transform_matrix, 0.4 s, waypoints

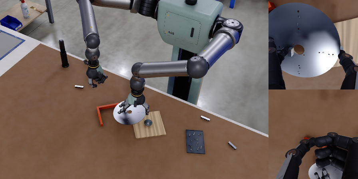R 468 -347 132, 0 0 -100, -95 31 0, 0, tips 0 -1 145, 23 11 108, 0 11 108, -23 11 108. L 482 -76 80, -2 -2 -100, -37 93 -2, 106, tips 0 64 145, 23 -87 141, 0 -60 147, -23 -87 141. Base. Camera 1501 451 1477, -60 -32 -73, -49 87 2
right matrix: -0.311 -0.950 -0.002 0.468 -0.950 0.311 0.004 -0.347 -0.003 0.003 -1.000 0.132; gripper: 0.000; thumb: 0.000 -0.001 0.145; index: 0.023 0.011 0.108; middle: 0.000 0.011 0.108; ring: -0.023 0.011 0.108
left matrix: -0.930 -0.368 -0.018 0.482 -0.367 0.930 -0.025 -0.076 0.026 -0.016 -1.000 0.080; gripper: 0.106; thumb: 0.000 0.064 0.145; index: 0.023 -0.087 0.141; middle: 0.000 -0.060 0.147; ring: -0.023 -0.087 0.141
base: 0.000 0.000 0.000

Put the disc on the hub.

right matrix: -0.311 -0.950 -0.002 0.468 -0.950 0.311 0.004 -0.347 -0.004 0.003 -1.000 0.132
left matrix: -0.997 0.076 -0.033 0.494 0.077 0.997 -0.021 -0.038 0.031 -0.024 -0.999 0.082; gripper: 0.091; thumb: 0.000 0.039 0.147; index: 0.023 -0.088 0.141; middle: 0.000 -0.023 0.145; ring: -0.023 -0.089 0.140
